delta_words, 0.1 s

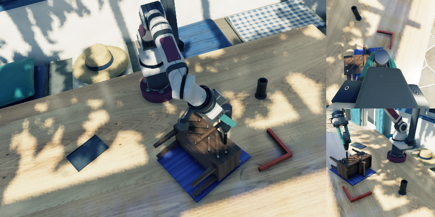R 92 683 546, 46 85 25, 47 0 -88, 32. Camera 947, -11 74 66, 99 14 0

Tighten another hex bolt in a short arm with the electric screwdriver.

R left 2 near 19 tipaway 0 close 32
